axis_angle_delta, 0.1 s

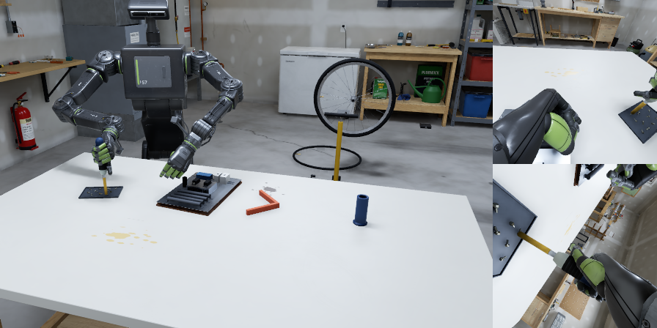R 642 -167 908, 66 -69 -29, 69 71 -13, 0, tips 64 97 77, 21 33 77, 6 30 66, -11 32 69, -27 38 70. L 638 95 858, -17 -61 -77, -98 15 10, 0, tips 21 -44 80, 17 -47 124, 6 -44 74, -10 -40 66, -22 -38 60. Base. Camera 2137 334 1476, -93 4 -36, 5 100 0

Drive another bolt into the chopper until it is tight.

right position: -0.2 0.7 0.0; rotation: 0.07 0.01 -1.00 7.4; gripper: 0.0; thumb: 0.0 -0.2 0.3; index: 0.0 -0.1 -0.4; middle: 0.0 0.2 -0.4; ring: 0.0 0.2 -0.5; little: 0.0 0.1 -0.2
left position: 0.0 0.0 0.0; rotation: -0.80 0.60 0.05 0.1; thumb: 0.0 0.0 0.0; index: 0.0 0.0 0.0; middle: 0.0 0.0 0.1; ring: 0.0 0.0 0.0; little: 0.0 0.0 0.0
base: 0.0 0.0 0.0
